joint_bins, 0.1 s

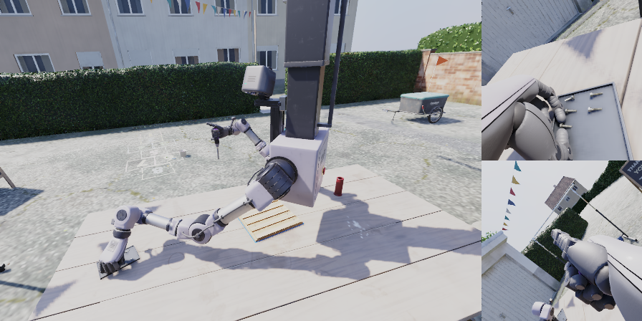R joints 41 32 98 108 -70 48, 570 -198 347, -29 96 2, 96 28 6, 0, tips 65 95 80, 21 35 64, 5 32 59, -11 30 58, -28 41 70. L joints 44 17 53 -25 -93 80, 588 540 0, 0 0 -100, 7 -100 0, 1, tips 16 -35 108, 22 -58 109, 5 -44 74, -11 -40 66, -27 -38 60. Torso joints 292. Base. Camera -176 848 734, 43 -80 -41, -89 -46 -5

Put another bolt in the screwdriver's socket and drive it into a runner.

128 128 128 128 128 128 0 128 128 128 128 128 128 128 128 128 128 128 128 128 128 128 131 126 123 125 125 137 5 128 128 128 128 128 128 128 128 128 128 128 128 128 128 128 128 128 128 128
